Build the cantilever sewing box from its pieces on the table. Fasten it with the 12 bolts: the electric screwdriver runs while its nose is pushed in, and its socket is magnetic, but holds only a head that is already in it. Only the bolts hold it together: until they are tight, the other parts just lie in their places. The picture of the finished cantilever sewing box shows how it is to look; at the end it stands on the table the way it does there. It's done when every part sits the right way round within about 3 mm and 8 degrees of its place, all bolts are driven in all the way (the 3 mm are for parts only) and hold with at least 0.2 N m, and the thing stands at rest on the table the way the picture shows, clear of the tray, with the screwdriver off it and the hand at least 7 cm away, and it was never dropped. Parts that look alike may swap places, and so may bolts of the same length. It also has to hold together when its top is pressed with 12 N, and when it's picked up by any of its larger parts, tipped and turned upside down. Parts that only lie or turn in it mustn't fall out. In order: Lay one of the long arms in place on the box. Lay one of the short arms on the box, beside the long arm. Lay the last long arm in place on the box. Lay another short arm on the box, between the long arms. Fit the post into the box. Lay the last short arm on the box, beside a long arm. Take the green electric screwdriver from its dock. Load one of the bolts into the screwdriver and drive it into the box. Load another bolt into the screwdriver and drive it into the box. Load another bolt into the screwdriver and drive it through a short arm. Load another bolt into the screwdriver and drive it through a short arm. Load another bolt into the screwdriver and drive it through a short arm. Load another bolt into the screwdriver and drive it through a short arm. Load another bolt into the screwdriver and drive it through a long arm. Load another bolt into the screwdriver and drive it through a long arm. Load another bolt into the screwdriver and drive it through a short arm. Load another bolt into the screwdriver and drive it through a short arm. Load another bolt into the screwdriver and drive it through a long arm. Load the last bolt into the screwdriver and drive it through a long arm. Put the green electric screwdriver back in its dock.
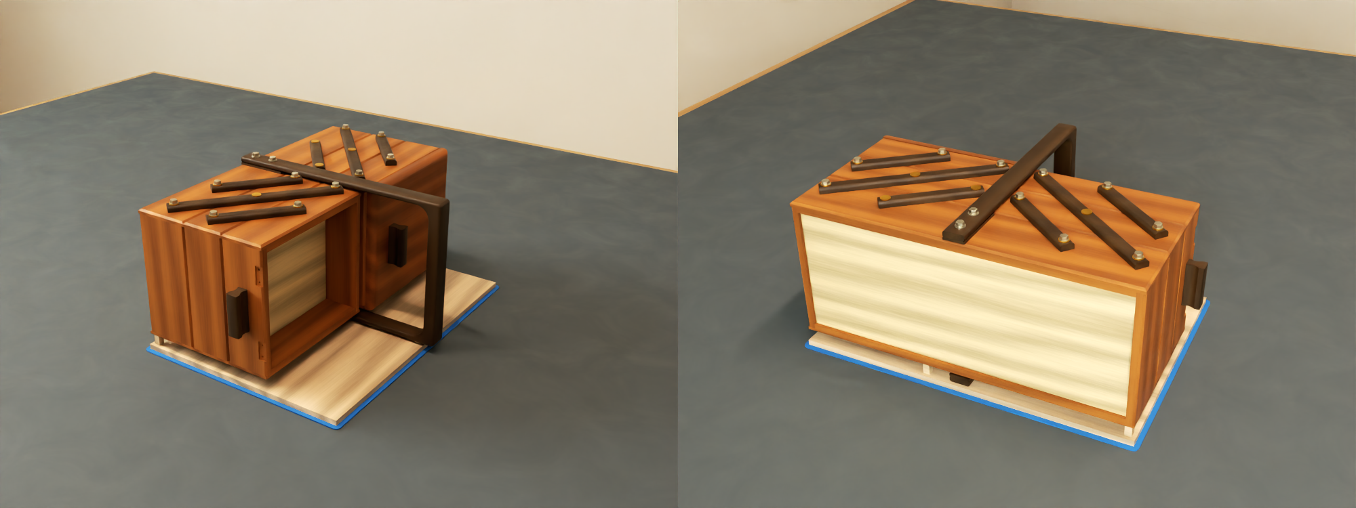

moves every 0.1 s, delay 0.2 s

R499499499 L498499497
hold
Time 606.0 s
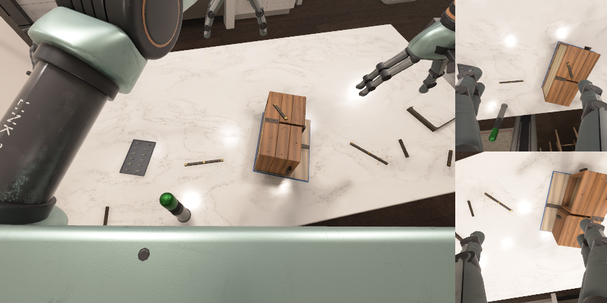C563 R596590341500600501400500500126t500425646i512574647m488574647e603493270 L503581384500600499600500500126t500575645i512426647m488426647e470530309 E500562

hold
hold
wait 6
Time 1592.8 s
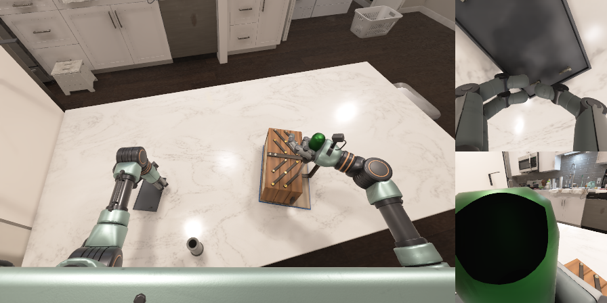C556 R546625347417505556556501583000t500506636i512469559m488469561e602619234 L423695341508599511426499568007t500513630i512489630m488489631e424629257 E500556

Ri497542462m503542459
Ri497542462m503542459
Ri497542462m503542459
Ri497542462m503542459
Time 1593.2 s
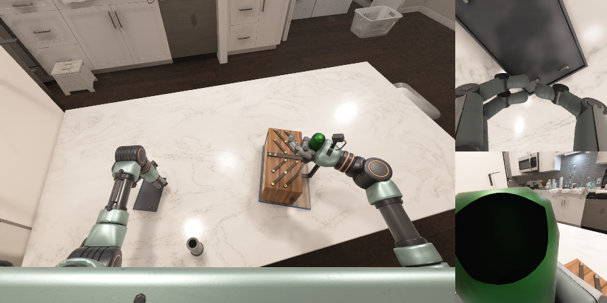C556 R546625347417504556556501583000t500506636i512469559m488469561e601619234 L423694341508599511427499568007t500513629i512489630m488489631e424629257 E500556

Ri497542462m503542459
Ri497542462m503542459
Ri497542462m503542459
Ri497542462m503542459
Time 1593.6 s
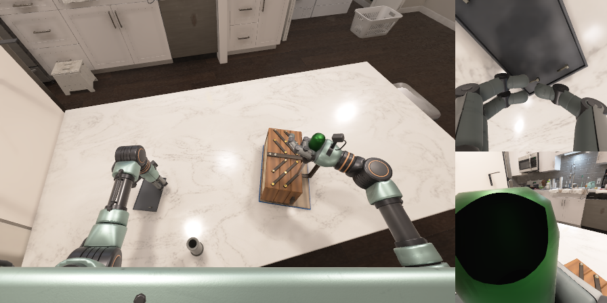C556 R546625347417504556556501583000t500506636i512469559m488469561e601619234 L423694341508599511427499568007t500513629i512489630m488489631e424629257 E500556

Ri497542462m503542459
Ri497542462m503542459
Ri497542462m503542459
Ri497542462m503542459
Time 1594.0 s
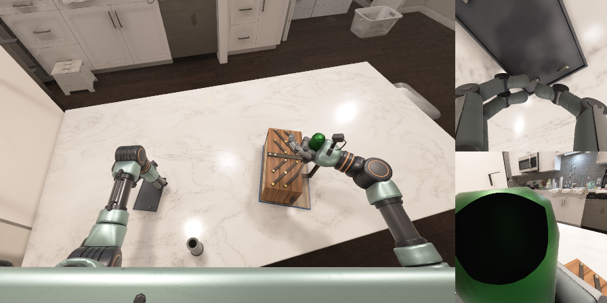C556 R546625347417504556556501583000t500506636i512469559m488469561e601619234 L423694341508599511427499568007t500513629i512489630m488489631e424629257 E500556

Ri497542462m503542459
Ri497542462m503542459
Ri497542462m503542459
Ri497542462m503542459
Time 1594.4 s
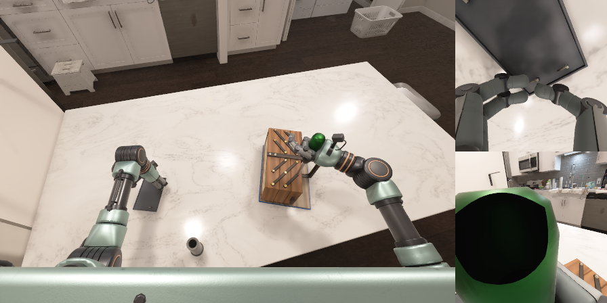C556 R546625347417504556556501583000t500506636i512469559m488469561e601619234 L423694341508599511427499568007t500513629i512489630m488489631e424629257 E500556

Ri497542462m503542459
Ri497542462m503542459
Ri497542462m503542459
Ri497542462m503542459 L501500501500499500500
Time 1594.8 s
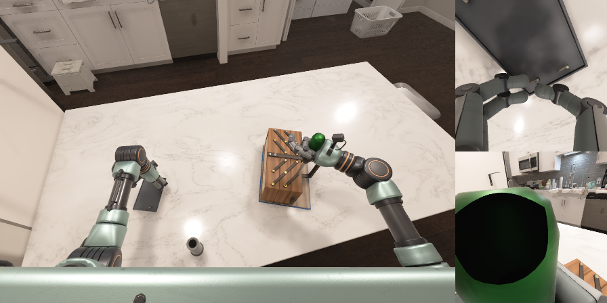C556 R546625347417504556556501583000t500506636i512469559m488469561e601619234 L423694341508599511427499568007t500513629i512489630m488489631e424629257 E500556

Ri497542462m503542459 L501501503499498499500
Ri497542462m503542459 L501502504498497498500
R501505499i497542462m503542459 L500502505497496497500
Ri497542462m503542459 L500503504
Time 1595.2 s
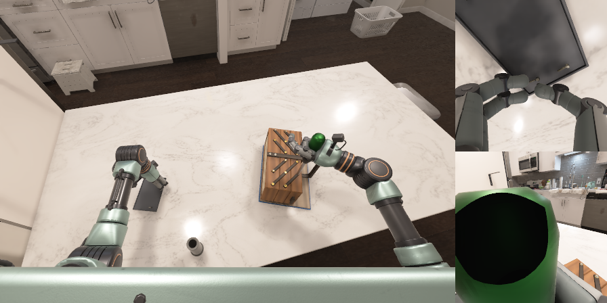C556 R546625347417504556556501583000t500506636i512469559m488469561e601619234 L423694341509599510426499567007t500513629i512489630m488489631e424629258 E500556

Ri497542462m503542459 L500503501
Ri497542462m503542459 L501504499
Ri497542462m503542459 L501504499
Ri497542462m503542459 L501503500
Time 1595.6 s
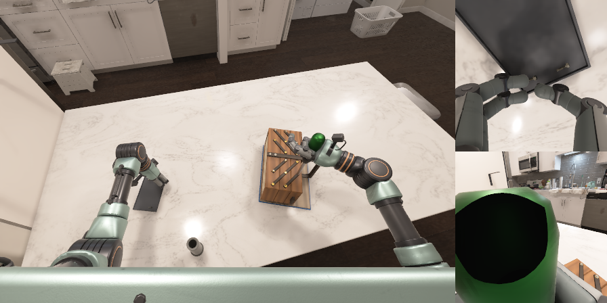C556 R546625347417505556556501583000t500506636i512469559m488469561e602619234 L423696343511599508423504564007t500513629i512489630m488489631e424628261 E500556

Ri497542462m503542459 L500502500
Ri497542462m503542459 L500501500
Ri497542462m503542459 L500501500
Ri497542462m503542459 L500502500
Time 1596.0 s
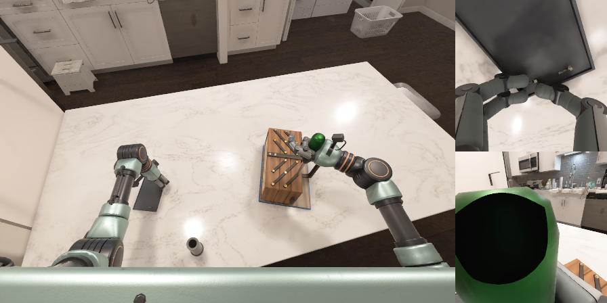C556 R546625347417504556556501583000t500506636i512469559m488469561e601619234 L423698343511599508423504564007t500513629i512489630m488489631e424628261 E500556

Ri497542462m503542459 L500502500
Ri497542462m503542459 L500499500t500500501
Ri497542462m503542459
Ri497542462m503542459
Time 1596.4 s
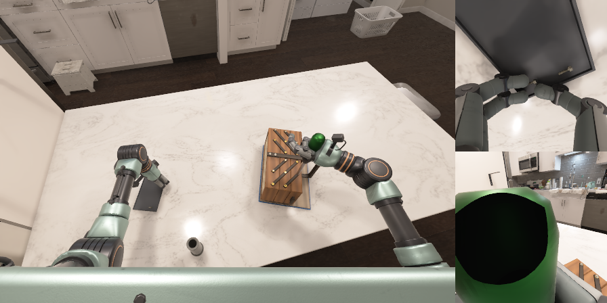C556 R546625347417504556556500583000t500506636i512469559m488469561e601620235 L423698343511599508423503564006t500512628i512489630m488489630e424628261 E500556

Ri497542462m503542459 Lt500500501
Ri497542462m503542459 L501500499
Ri497542462m503542459
Ri497542462m503542459 Lt500501501
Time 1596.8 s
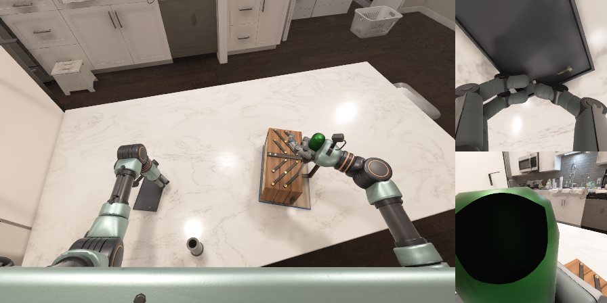C556 R546625347417505556556501583000t500506636i512469559m488469561e601619234 L423698343511599508423504564006t500512629i512489630m488489630e424628261 E500556

Ri497542462m503542459
Ri497542462m503542459
Ri497542462m503542459
Ri497542462m503542459 Lt500501501
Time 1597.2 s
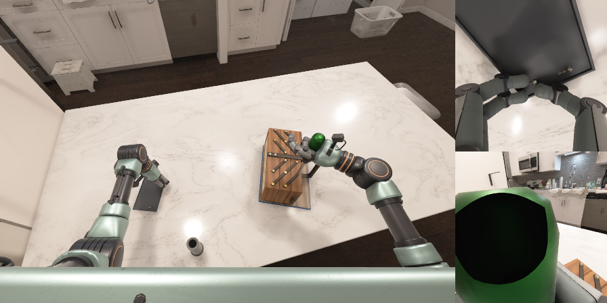C556 R546625347417504556556501583000t500506636i512469559m488469561e601619234 L423698343511599508423503564006t500512629i512489630m488489630e424628261 E500556

Ri497542462m503542459 Lt500499500
Ri497542462m503542459 Lt500497498i500502499m500502499
Ri497542462m503542459 Lt500496498i500503499m500503499
Ri497542462m503542459 L500500500t500496497i500504498m500504498
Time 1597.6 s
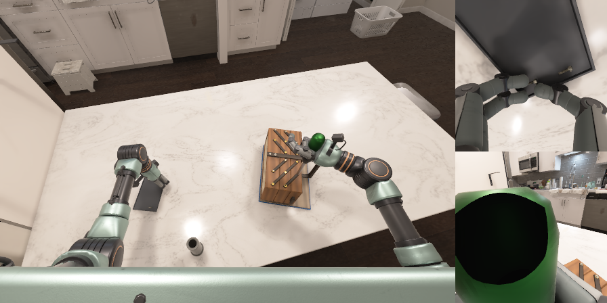C556 R546625347417504556556501583000t500506636i512469559m488469561e601620234 L423698343511599508423503564006t500512629i512489630m488489630e424628261 E500556

Ri497542462m503542459 L500500500t500497499i500503499
Ri497542462m503542459 Lt500497499m500503499
Ri497542462m503542459 Li500502500
Ri497542462m503542459 Lm500502500
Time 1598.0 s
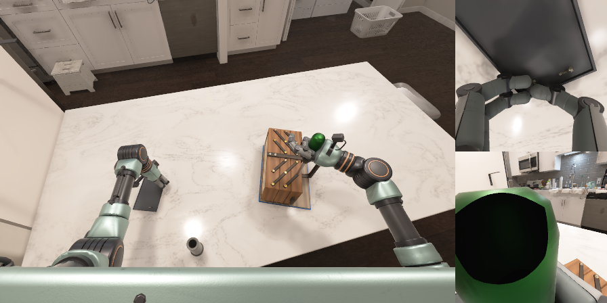C556 R546625347417505556556501583000t500506636i512469559m488469561e601619234 L423698343511599508423504564000t500508627i512492629m488493629e424628261 E500556

Ri497542462m503542459 Lt500498500i500502500
Ri497542462m503542459 Lm500502500
Ri497542462m503542459 Lt500499500m500501500
Ri497542462m503542459 Lt500500501
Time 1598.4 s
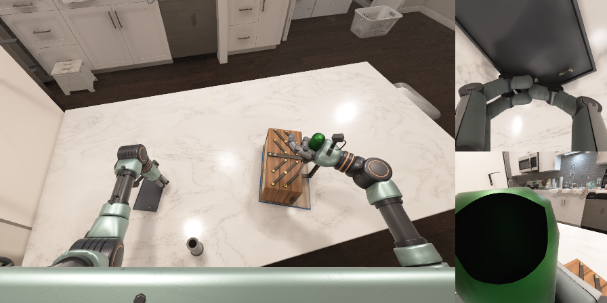C556 R546625347417504556556501583000t500506636i512469559m488469561e601619234 L423698343511599508423504564000t500506627i512494629m488495629e424628261 E500556

Ri497542462m503542459
Ri497542462m503542459 Lm500501500
Ri497542462m503542459 L501500499t500499500
Ri497542462m503542459 Li500501500
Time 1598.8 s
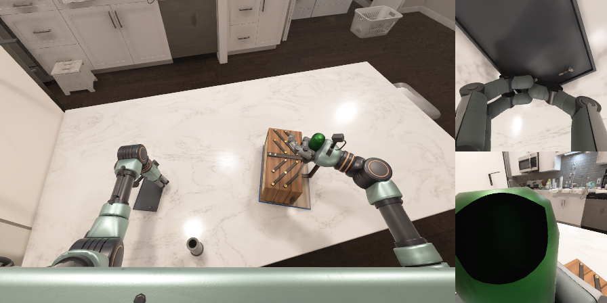C556 R546625347417505556556501583000t500506636i512469559m488469561e601619234 L423698343511599508423504564000t500506628i512495629m488495629e424628261 E500556

Ri497542462m503542459 L500501500
Ri497542462m503542459 L500501500
Ri497542462m503542459
Ri497542462m503542459
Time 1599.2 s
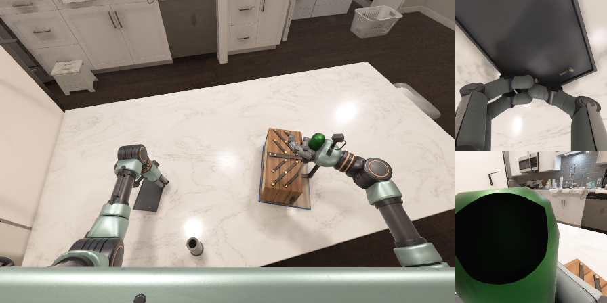C556 R546625347417504556556500583000t500506636i512469559m488469561e601619234 L423698343511599508423504564000t500505628i512495629m488495629e424628261 E500556

Ri497542462m503542459
Ri497542462m503542459
Ri497542462m503542459
Ri497542462m503542459
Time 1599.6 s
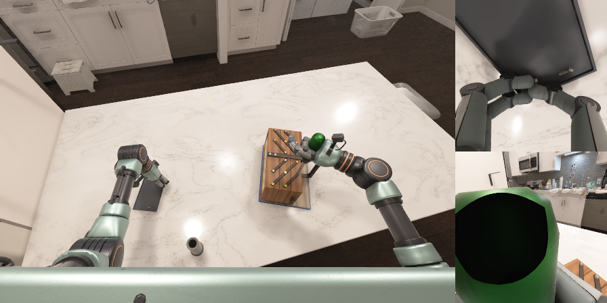C556 R546625347417504556556501583000t500506636i512469559m488469561e601620235 L423698343511599508423504564000t500505628i512495629m488495629e424628261 E500556

Ri497542462m503542459
Ri497542462m503542459
Ri497542462m503542459
Ri497542462m503542459
Ri497542462m503542459
Ri497542462m503542459
Ri497542462m503542459
Ri497542462m503542459
Ri497542462m503542459
Ri497542462m503542459
Ri497542462m503542459
Ri497542462m503542459
Ri497542462m503542459
Ri497542462m503542459
Ri497542462m503542459
Ri497542462m503542459
Ri497542462m503542459
Ri497542462m503542459
Ri497542462m503542459
Ri497542462m503542459
Ri497542462m503542459
Ri497542462m503542459
Ri497542462m503542459
Ri497542462m503542459
Ri497542462m503542459
Ri497542462m503542459
Ri497542462m503542459
Ri497542462m503542459
Ri497542462m503542459
Ri497542462m503542459
Ri497542462m503542459
Ri497542462m503542459
Ri497542462m503542459
Ri497542462m503542459
Ri497542462m503542459
Ri497542462m503542459
Ri497542462m503542459
Ri497542462m503542459
Ri497542462m503542459
Ri497542462m503542459
Ri497542462m503542459
Ri497542462m503542459
Ri497542462m503542459
Ri497542462m503542459
Ri497542462m503542459
Ri497542462m503542459
Ri497542462m503542459
Ri497542462m503542459
Ri497542462m503542459
Ri497542462m503542459
Ri497542462m503542459
Ri497542462m503542459
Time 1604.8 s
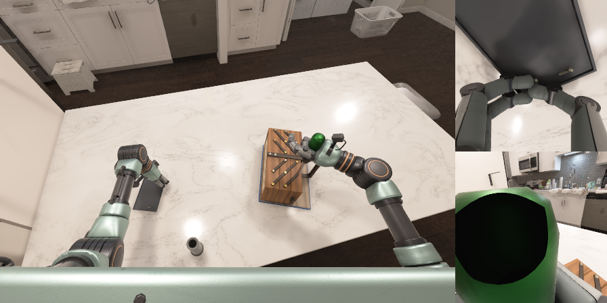C556 R546625347417504556556501583000t500506636i512469559m488469561e601620235 L423698343511599508423504564000t500505628i512495629m488495629e424628261 E500556

Ri497542462m503542459
Ri497542462m503542459
Ri497542462m503542459
Ri497542462m503542459
Ri497542462m503542459
Ri497542462m503542459
Ri497542462m503542459
Ri497542462m503542459
Ri497542462m503542459
Ri497542462m503542459
Ri497542462m503542459
Ri497542462m503542459
Ri497542462m503542459
Ri497542462m503542459
Ri497542462m503542459
Ri497542462m503542459
Ri497542462m503542459
Ri497542462m503542459
Ri497542462m503542459
Ri497542462m503542459
Ri497542462m503542459
Ri497542462m503542459
Ri497542462m503542459
Ri497542462m503542459
Ri497542462m503542459
Ri497542462m503542459
Ri497542462m503542459
Ri497542462m503542459
Ri497542462m503542459
Ri497542462m503542459
Ri497542462m503542459
Ri497542462m503542459
Ri497542462m503542459
Ri497542462m503542459
Ri497542462m503542459
Ri497542462m503542459
Ri497542462m503542459
Ri497542462m503542459
Ri497542462m503542459
Ri497542462m503542459
Ri497542462m503542459
Ri497542462m503542459
Ri497542462m503542459
Ri497542462m503542459
Ri497542462m503542459
Ri497542462m503542459
Ri497542462m503542459
Ri497542462m503542459
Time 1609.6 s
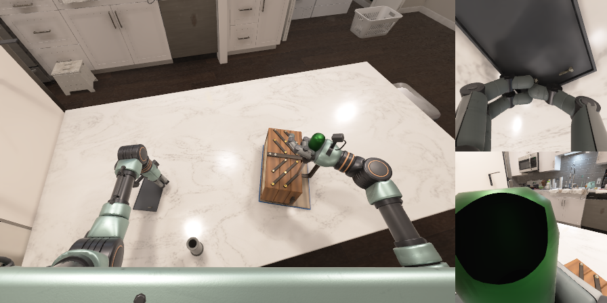C556 R546625347417504556556501583000t500506636i512469559m488469561e601620235 L423698343511599508423504564000t500505628i512495629m488495629e424628261 E500556

Ri497542462m503542459
Ri497542462m503542459
R501502499i497542462m503542459 L500500499
R501499499i497542462m503542459 L501498499
R501496499i497542462m503542459 L501496499
R501494499i497542462m503542459 L500494500
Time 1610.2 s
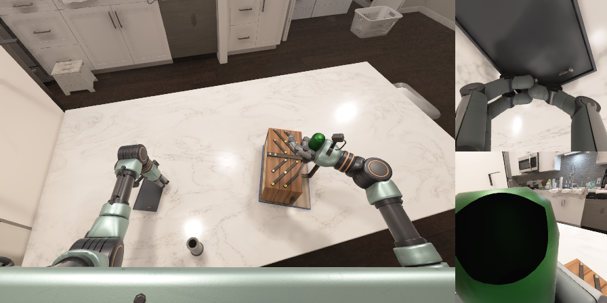C556 R546625347417504556556501583000t500506636i512469559m488469561e601619234 L423698343511599508423504564000t500505628i512495629m488495629e424628261 E500556

R500492499i497542462m503542459 L500492499
R499488499i497542462m503542459 L500490499
R499486498i497542462m503542460 L499489498
R497485498500499500500i497542462m503542460 L500488498499499500500
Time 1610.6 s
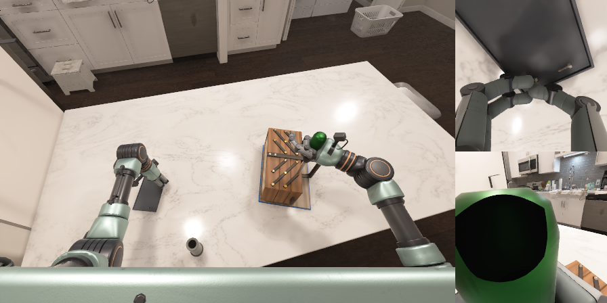C557 R546623347418503557557501582000t500506636i512469559m488469561e602619233 L423697342511599508423504564000t500505628i512495629m488495629e424628260 E500556

R490483502501498501500i497542462m503542460 L506488499496495498500
R482481507502496502500i497542462m503542460 L513490501493490497500
R475477511502493503500i497542462m503542460 L519490503489485496500
R471473514503492503500i497542462m503542460 L524488503486481495500
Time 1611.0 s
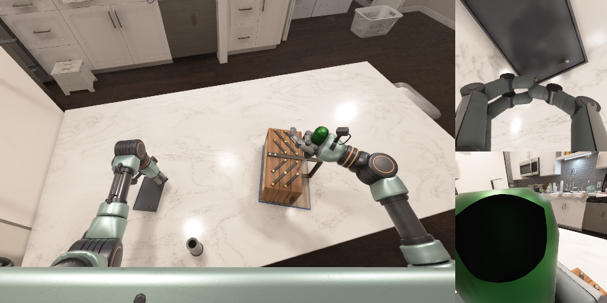C556 R544616347417501555555501583000t500506636i512469559m488469561e603618235 L424691342512599506421506562000t500505628i512495629m488495629e424628261 E500556

R469470516503491503500i497542462m503542460 L527487503485479494500
R468469516503491503500t500508496i497542462m503542460 L528486502484478495500
R467467514503491503500i497542462m503542460 L529485502483477495500
R468468511502492502500i497542462m503542460 L528485502483478495500
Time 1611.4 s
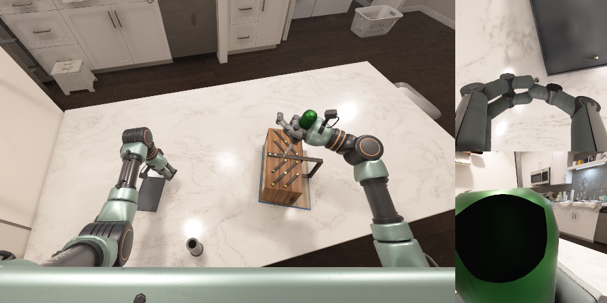C557 R532606353411493546546500589000t500506636i512469559m488469561e590625248 L435687343519598491409521536000t500505628i512495629m488495629e429625270 E500556

R470471510502492501500i497542462m503542460 L528484502483478495500
R473475509501493501500i497542462m503542460 L529484502483478496500
R479480508501495501500i497542462m503542460 L530484502483478496500
R485484506501496500500i497542462m503542460 L529485501483478496500
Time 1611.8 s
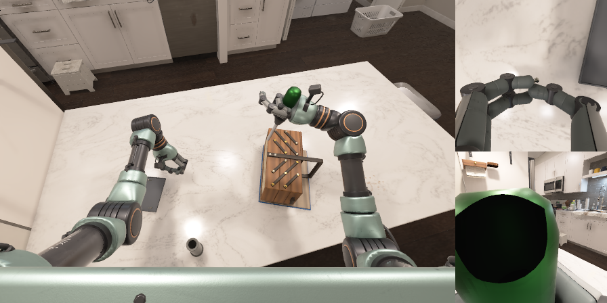C557 R518593359407487534534498594000t500506636i512469559m488469561e575626263 L448680343532592475405532498000t500505628i512495629m488495629e433620280 E500556

R492490502i497542462m503542460 L529485502482478497500
R497496499i497542462m503542460 L529484502482479497500
Ri497542462m503542460 L529484502482479497500
Ri497542462m503542460 L529484502481479497500
